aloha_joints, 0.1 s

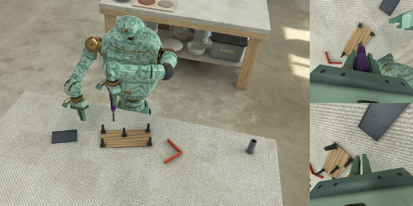R joints 40 23 -19 114 166 148 -2, 496 -180 103, 18 26 -95, -31 -90 -31, 8. L joints 119 11 -89 78 -115 120 -25, 520 18 309, 0 0 -100, -79 -62 0, 35. Torso joints 256. Base. Camera 1794 445 1441, -76 -12 -65, -21 98 7
[2.081, 0.191, -1.559, 1.358, -2.001, 2.100, -0.433, 0.32, 0.700, 0.393, -0.332, 1.989, 2.889, 2.584, -0.042, 0.07, 0.256, 0.000, 0.000, 0.000]

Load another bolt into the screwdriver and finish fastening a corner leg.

[2.091, 0.184, -1.563, 1.341, -1.991, 2.099, -0.491, 0.23, 0.751, 0.379, -0.229, 1.778, 2.818, 2.664, -0.149, 0.08, 0.256, 0.000, 0.000, 0.000]
